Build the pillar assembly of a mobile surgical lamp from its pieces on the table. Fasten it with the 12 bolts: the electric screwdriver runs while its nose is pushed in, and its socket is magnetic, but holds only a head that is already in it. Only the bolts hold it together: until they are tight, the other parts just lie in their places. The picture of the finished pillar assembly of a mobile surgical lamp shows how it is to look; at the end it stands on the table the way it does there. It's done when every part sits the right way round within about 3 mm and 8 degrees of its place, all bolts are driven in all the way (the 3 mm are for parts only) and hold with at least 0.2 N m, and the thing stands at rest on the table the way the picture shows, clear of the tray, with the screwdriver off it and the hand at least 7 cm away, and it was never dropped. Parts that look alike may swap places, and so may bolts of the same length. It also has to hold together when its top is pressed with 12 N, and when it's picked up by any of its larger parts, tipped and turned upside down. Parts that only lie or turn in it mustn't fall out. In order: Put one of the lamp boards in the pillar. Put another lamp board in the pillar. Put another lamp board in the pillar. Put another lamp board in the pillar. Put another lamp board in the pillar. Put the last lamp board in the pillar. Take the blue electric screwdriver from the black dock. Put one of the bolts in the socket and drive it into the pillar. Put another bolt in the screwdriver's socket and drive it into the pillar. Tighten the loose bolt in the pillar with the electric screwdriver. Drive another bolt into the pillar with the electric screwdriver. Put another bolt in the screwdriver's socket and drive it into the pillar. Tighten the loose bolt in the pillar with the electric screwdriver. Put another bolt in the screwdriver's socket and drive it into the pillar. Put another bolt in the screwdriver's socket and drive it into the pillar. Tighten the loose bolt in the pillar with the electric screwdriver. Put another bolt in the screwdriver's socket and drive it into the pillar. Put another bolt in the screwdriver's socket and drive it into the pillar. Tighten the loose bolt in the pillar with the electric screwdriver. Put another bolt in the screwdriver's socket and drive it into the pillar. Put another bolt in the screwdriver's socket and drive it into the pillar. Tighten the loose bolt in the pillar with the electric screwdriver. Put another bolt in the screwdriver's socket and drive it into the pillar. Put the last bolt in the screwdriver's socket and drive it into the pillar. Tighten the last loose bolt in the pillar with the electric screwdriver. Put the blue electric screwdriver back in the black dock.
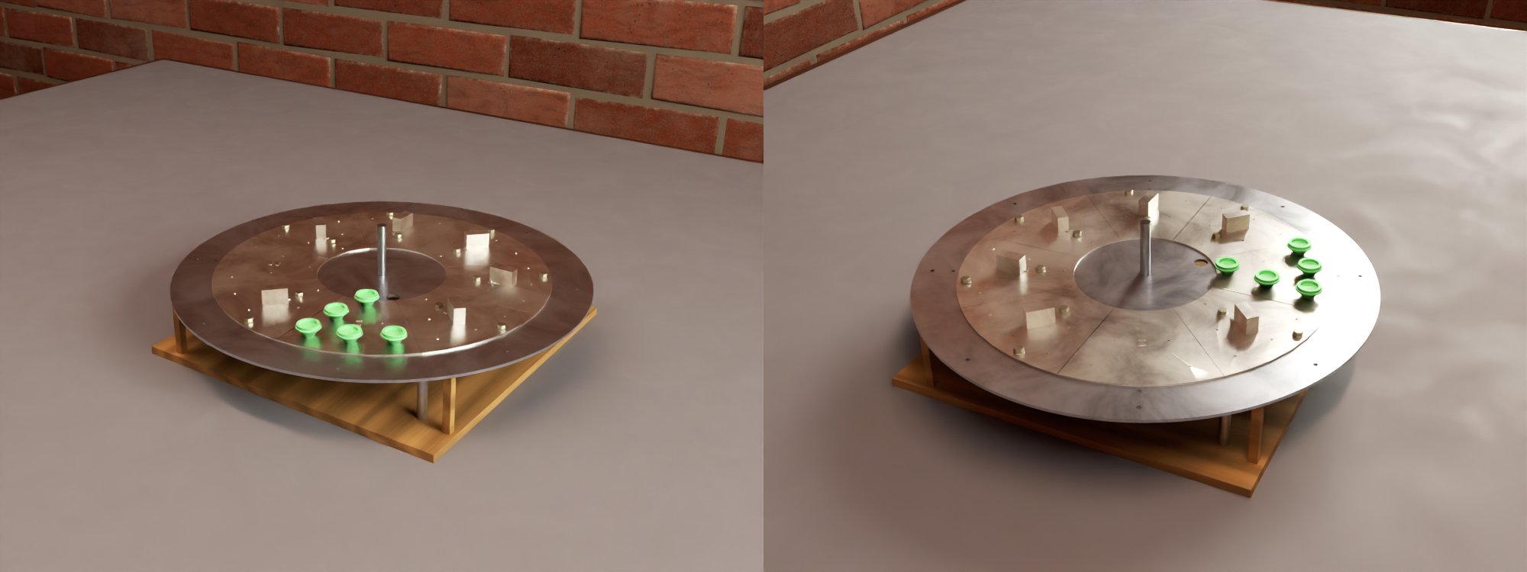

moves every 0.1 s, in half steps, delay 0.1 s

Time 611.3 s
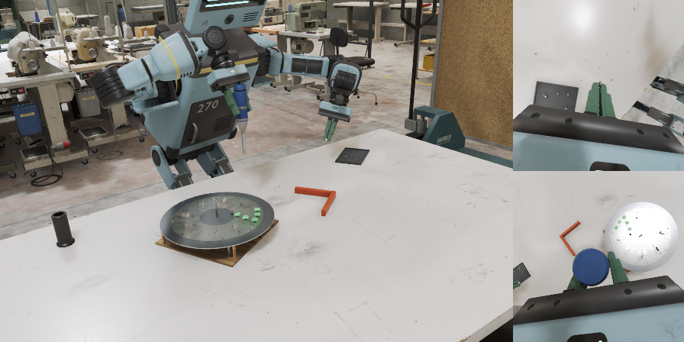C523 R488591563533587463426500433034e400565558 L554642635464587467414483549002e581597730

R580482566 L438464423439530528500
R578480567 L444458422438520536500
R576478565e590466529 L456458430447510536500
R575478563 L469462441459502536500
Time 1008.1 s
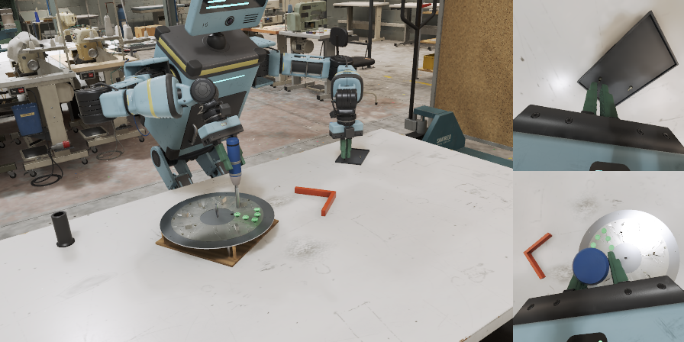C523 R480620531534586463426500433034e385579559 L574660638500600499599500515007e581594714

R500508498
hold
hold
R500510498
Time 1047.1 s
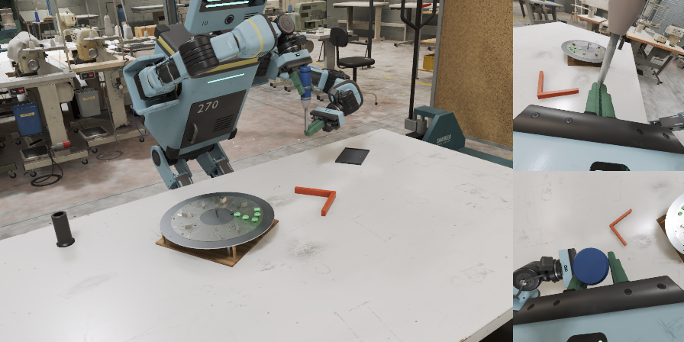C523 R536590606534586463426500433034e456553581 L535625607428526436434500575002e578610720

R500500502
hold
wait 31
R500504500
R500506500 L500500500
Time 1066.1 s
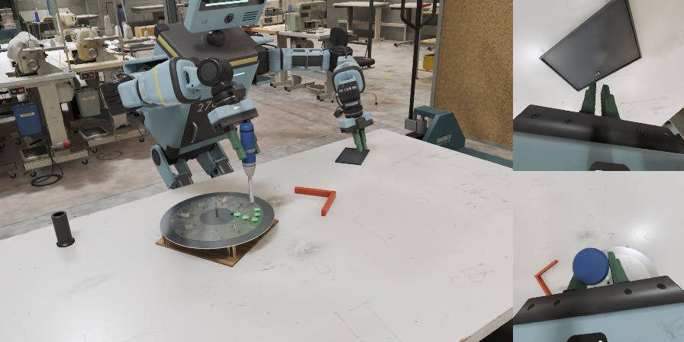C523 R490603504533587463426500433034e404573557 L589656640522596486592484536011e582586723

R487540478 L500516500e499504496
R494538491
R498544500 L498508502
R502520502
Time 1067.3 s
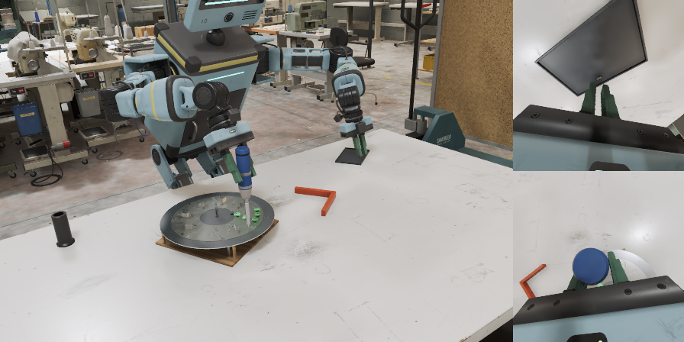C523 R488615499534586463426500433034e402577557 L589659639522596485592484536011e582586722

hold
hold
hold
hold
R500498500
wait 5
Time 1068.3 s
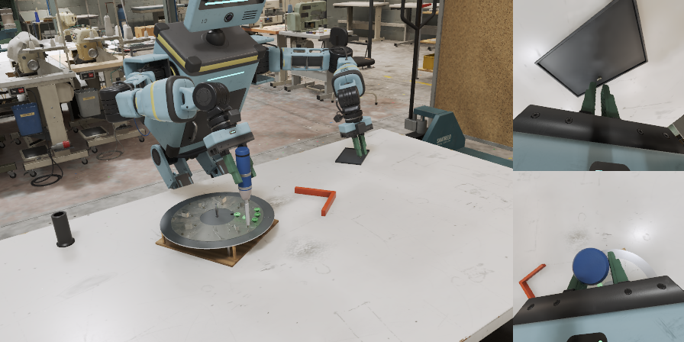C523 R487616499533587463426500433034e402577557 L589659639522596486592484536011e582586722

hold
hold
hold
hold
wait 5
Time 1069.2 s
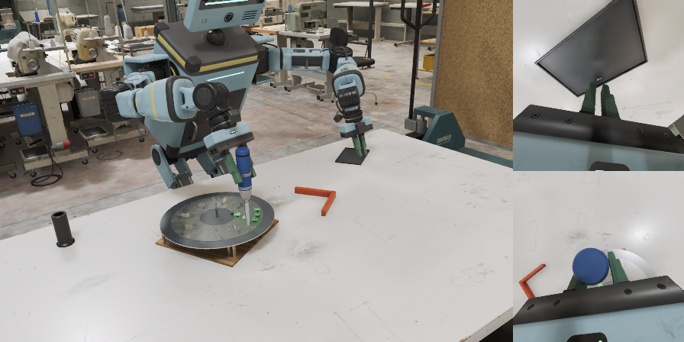C523 R488616499533587463426500433034e402577557 L589659639522596486592484536011e582586722

hold
hold
hold
hold
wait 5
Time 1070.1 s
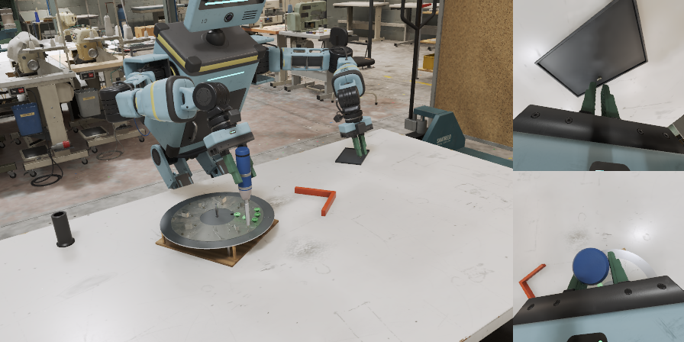C523 R488616499533587463426500433034e402577557 L589659639522596486592484536011e582586722

hold
hold
hold
hold
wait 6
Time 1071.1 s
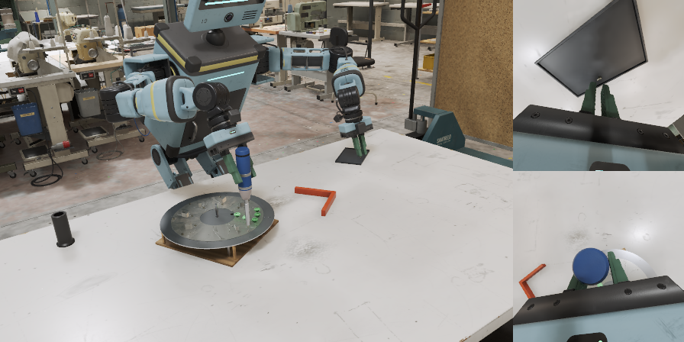C523 R487616499533587463426500433034e402577557 L589659639522596486592484536011e582586722

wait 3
R500502500 L499502504500498500500
R500506500 L496502509500496500500
R498510500 L496504511500496500500
R498508500 L500506508500496500500
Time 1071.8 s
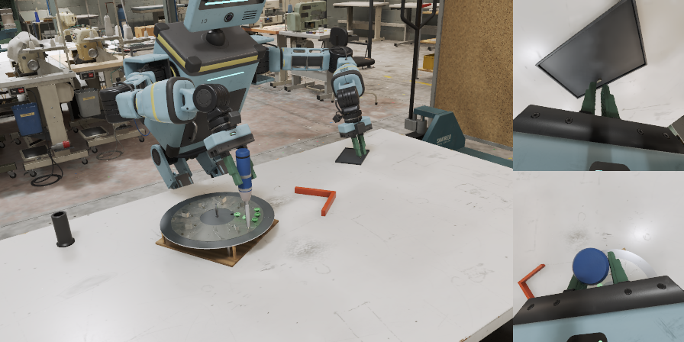C523 R488617499533587463426500433034e402578557 L589660640522596486591484538011e582586722

R500506500 L499508504
R500504502 L500508502
R500502502 L500508500
L500508500
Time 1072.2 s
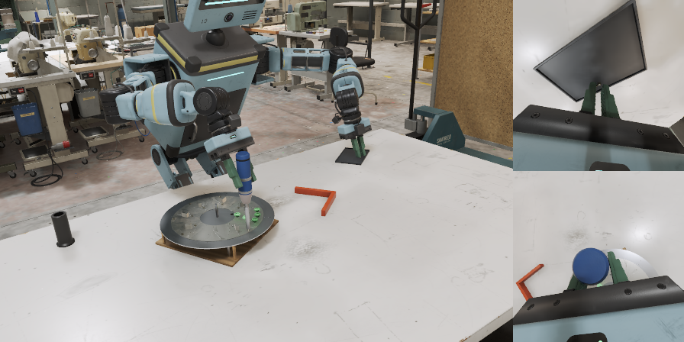C523 R487618499533587463426500433034e402579557 L589661641522597486591484539011e582587723

hold
hold
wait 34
L500500502500500500496
hold
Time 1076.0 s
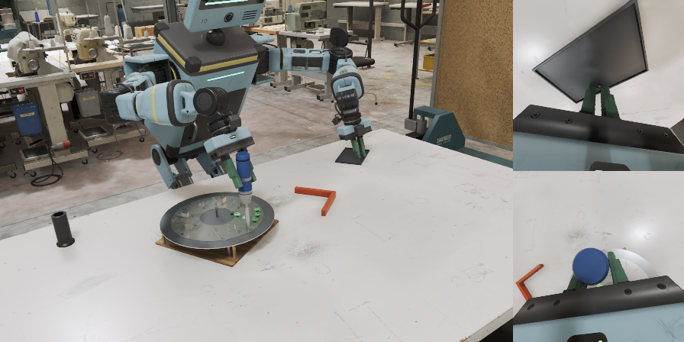C523 R487619499533587463426500433034e402579557 L589662641522597486591485539010e582587723

R500500500
hold
R500502500
R502500500
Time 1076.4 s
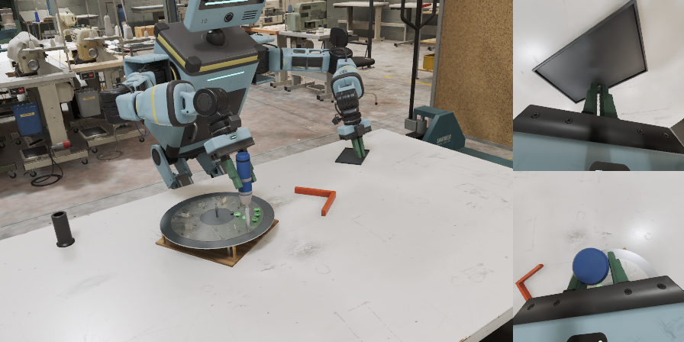C523 R487619499533587463426500433034e402579557 L589662642522597486591485539007e582587723

R502500502
R500500502
hold
R498500502
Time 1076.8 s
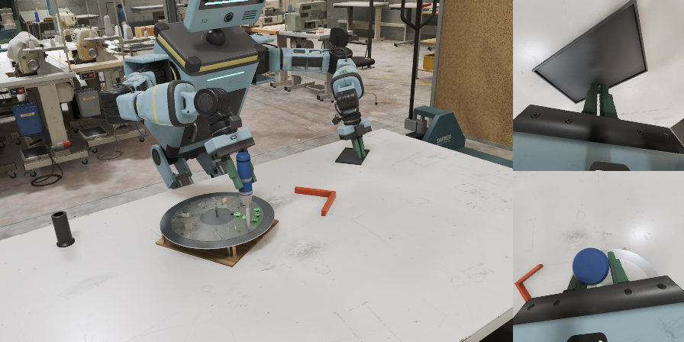C523 R488619499533586462426500433034e402579557 L589662642522597486591485539007e582587723

R496500501
hold
R498500498
R502500498
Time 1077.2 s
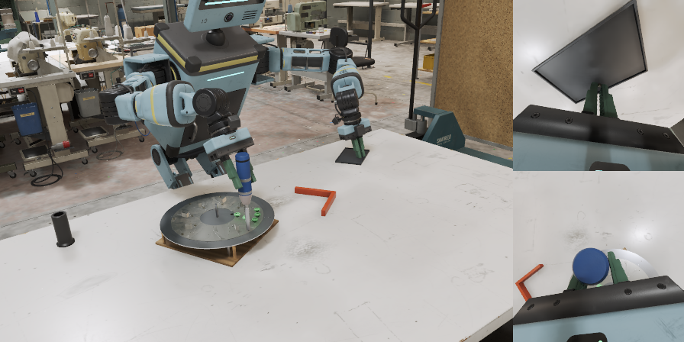C523 R487619499534586462426500433034e401579557 L589662642522597486591485539007e582587723

hold
hold
R498500502
hold
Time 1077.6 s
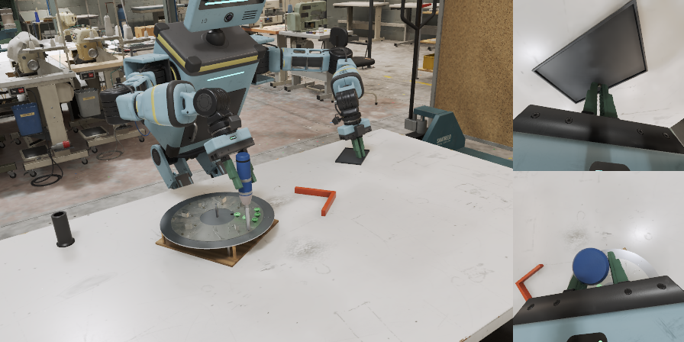C523 R487619499534587463426500433034e402579557 L589662642522597486591485539007e582587723

hold
hold
hold
hold
R500500500
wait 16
R500504500 L498494498
R500506498 L496490499
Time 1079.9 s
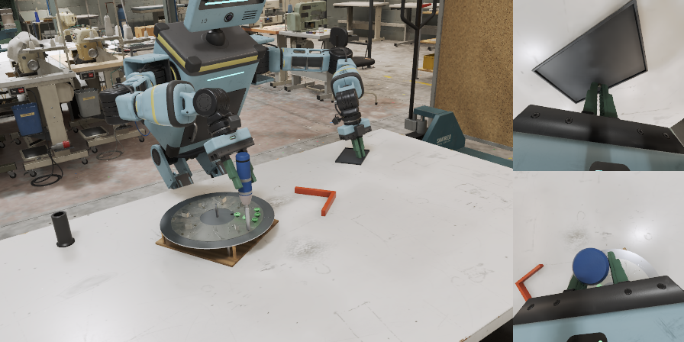C523 R487619499534586462426500433034e401579557 L589662642522596486591485539007e582587723

R500510498 L487490499
R500512498 L482496500
L483502498
L489508498
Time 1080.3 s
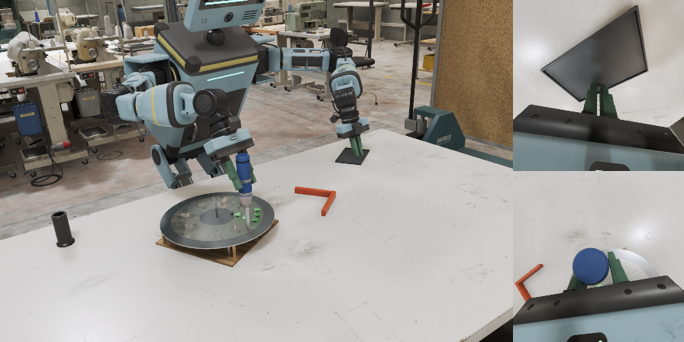C523 R487620499534586463426500433034e402579557 L586660641522596486591485539007e582587723

L494510499
L500508498500500500507
hold
hold
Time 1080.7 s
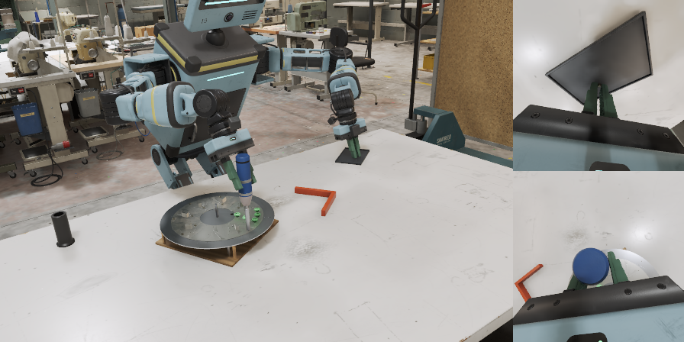C523 R487620499534586463426500433034e402579557 L585662641522596486591485539012e582588722

L500500500
hold
hold
hold
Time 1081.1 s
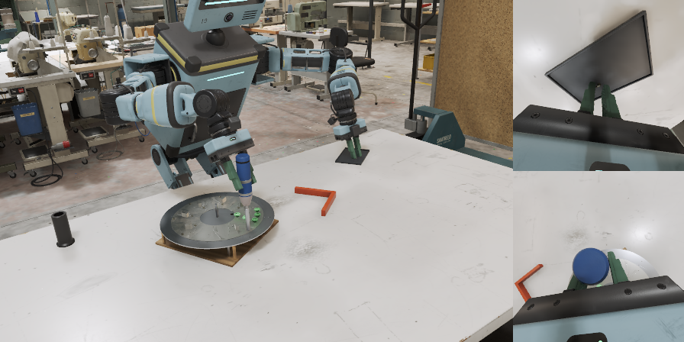C523 R487620499534586463426500433034e402579557 L585662641522596486591485539014e582588722

hold
hold
R500508500
hold
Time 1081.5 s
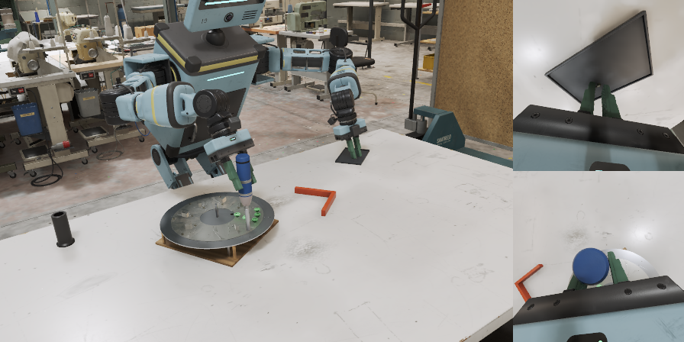C523 R487620499534586463426500433034e402579557 L585662641522596486591485539014e582588722

hold
hold
R500504498
R500502498
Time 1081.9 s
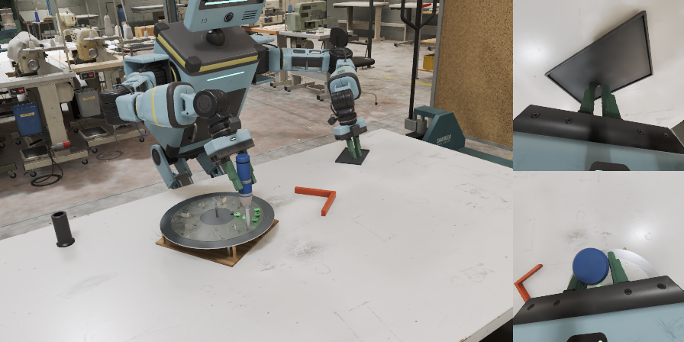C523 R487620499534586462426500433034e401579557 L585662641522596486591485539014e582588722

R500500500
R500500500
R500500500
hold
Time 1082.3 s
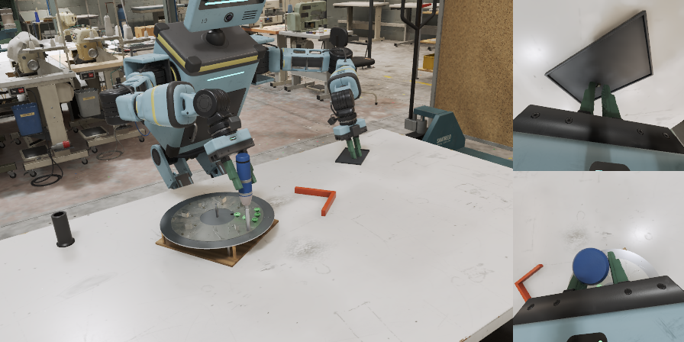C523 R487619499534586463426500433034e402579557 L585662641522596486591485539014e582588722

hold
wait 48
L500496500
L500488500
L500480498503502503503
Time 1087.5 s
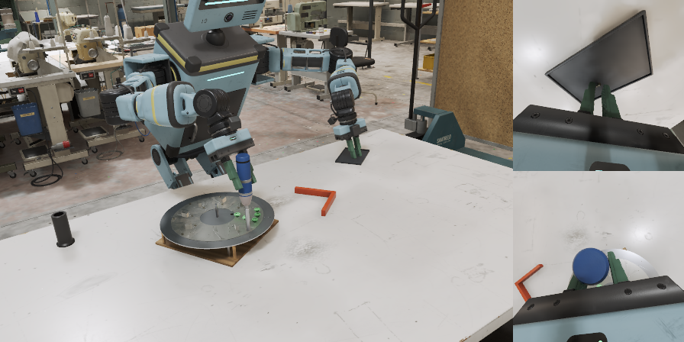C523 R487619499534586463426500433034e402579557 L585661641522596486591484539014e582588722

R500498500 L501474496508508510503
R500496500 L501478494514516519493
R500496498 L498490492520522526500
R500494500 L498504492518520525500
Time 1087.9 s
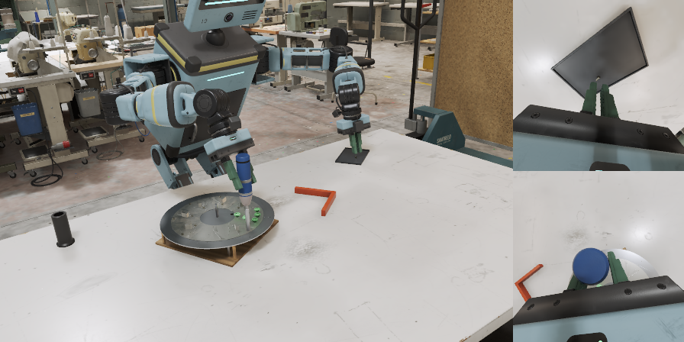C523 R487619499534587463426500433034e402579557 L585657640512599493595491530009e582585721

R500494502 L499514496510512516500
R499492504 L498518500504506507500
R497492503 L498516500
L500510500
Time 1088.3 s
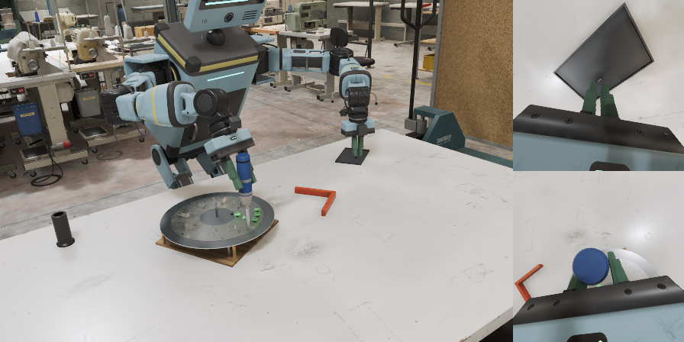C523 R487619499534586462426500433034e402579557 L584660639500600499598500522009e581587715

R500496500 L502504502500500500500
hold
L500500500
hold
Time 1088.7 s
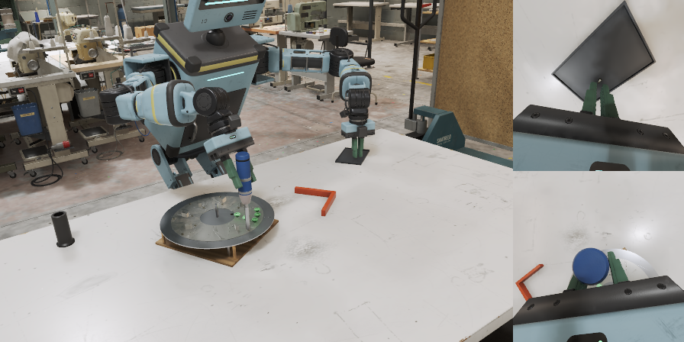C523 R487619499533587463426500433034e402579557 L585661639500600499598500522009e581587715

hold
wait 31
L500502500500506500500
R500496500 L498506500500516500500
L498508500500518500500
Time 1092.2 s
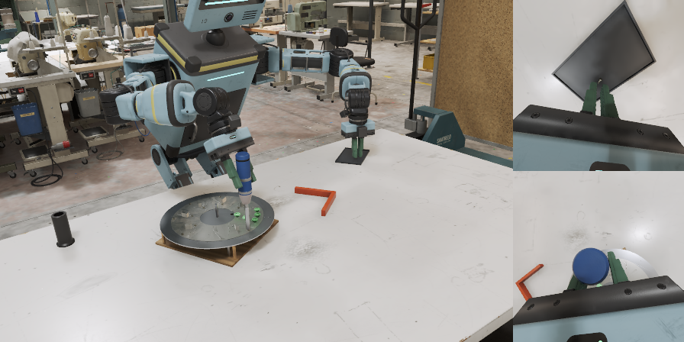C523 R487619499533587463426500433034e402579557 L585661639501600499598500520009e581588715

R500496502 L498508500500514500500
L498508500
R498498502 L498508500500502500500
R496498501 L500506500
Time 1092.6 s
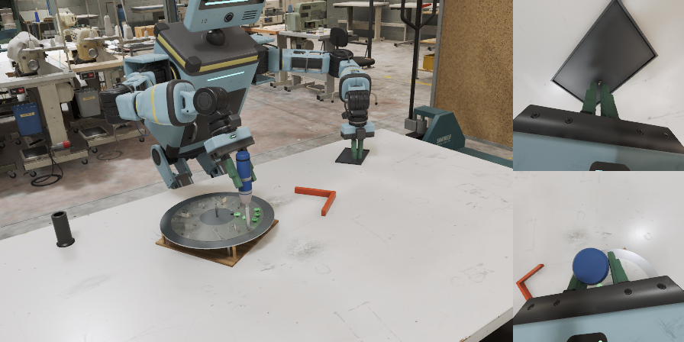C523 R487618499533587463426500433034e402579557 L584663639500600499599500510009e581588714

R498498498
hold
hold
hold
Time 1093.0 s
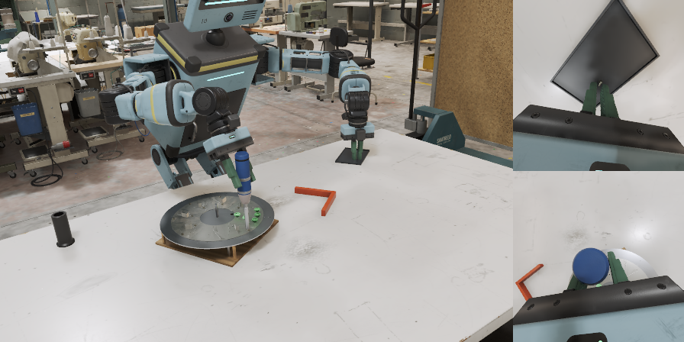C523 R487618499533587463426500433034e401579557 L584663639500600499600500510009e581589714

hold
hold
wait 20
L500502500500500500503
R500498502 L500502500500500500503
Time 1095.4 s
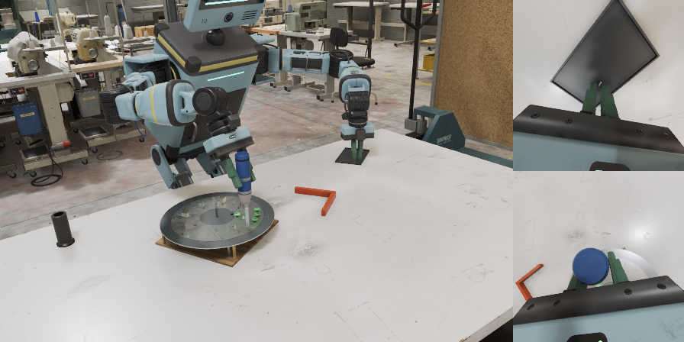C523 R487618499533587463426500433034e401579557 L584663639500600499600500510009e581589714

L500502500500500500495
R500498502
hold
hold
hold
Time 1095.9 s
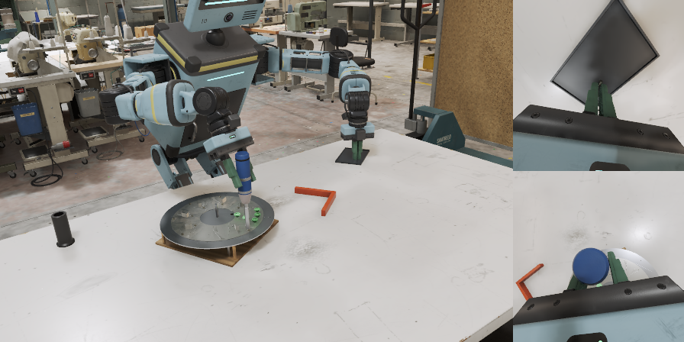C523 R487618499533587463426500433034e401579557 L584663639500600500599500510004e581589714

R498496500
L500502502
R498498498
R500498498 L501502504
R502498498 L501502506
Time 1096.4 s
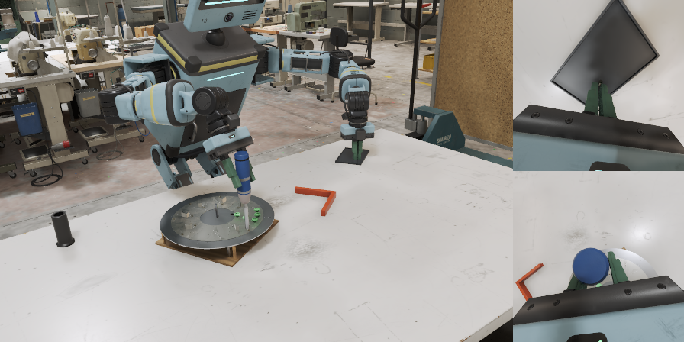C523 R487618499533587463426500433034e401579557 L584663639500600499599500510004e581589714

L499502506
R500498502 L499502506
L499502506
hold
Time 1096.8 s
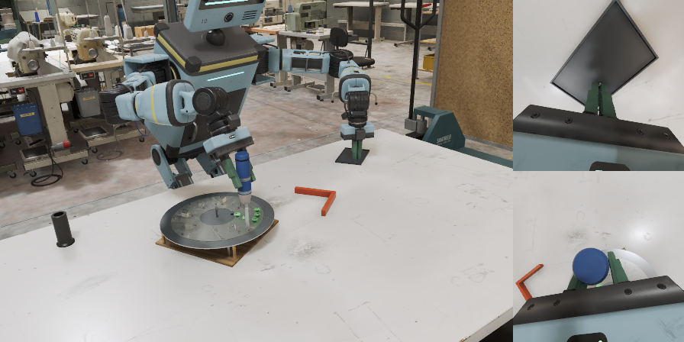C523 R487618499533587463426500433034e401579557 L584663640500600499599500510004e581589715

R500498502 L501502504
hold
L501502504500500500495
hold
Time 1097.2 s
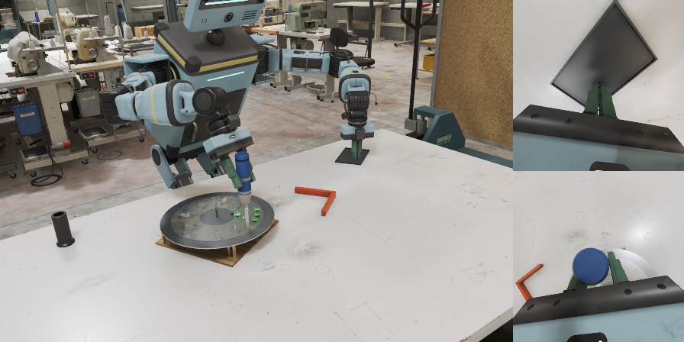C523 R487618499533587463426500433034e401579557 L584663640500600499599500510004e581589716

hold
hold
hold
L500502500
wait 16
R500494500 L500498500
R500486500 L500488500
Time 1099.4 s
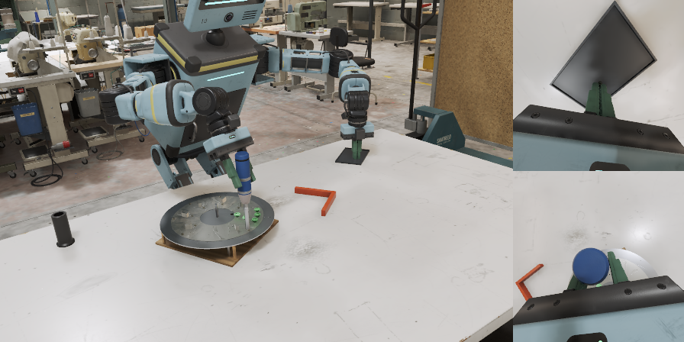C523 R487618499533587463426500433034e401579557 L584663641500600499599500510002e581589716

R500472500 L498474498500498500500e502482500
R498452502 L490458492497490505500
R500436508 L478452482492478512500
R509428525 L461458472484458522500
